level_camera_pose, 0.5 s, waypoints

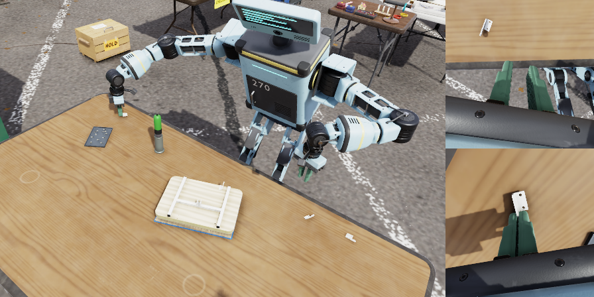R -462 1073 1485, 0 100 0, 33 0 -94, 1. L 381 927 937, 0 100 1, -64 0 77, 20. Base. Camera 1094, 5 65 76, 100 -7 0
R384768621500600500533500406001 L595732484500600501436500577020 B500500500

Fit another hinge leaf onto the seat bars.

R397726607501600500576500435000
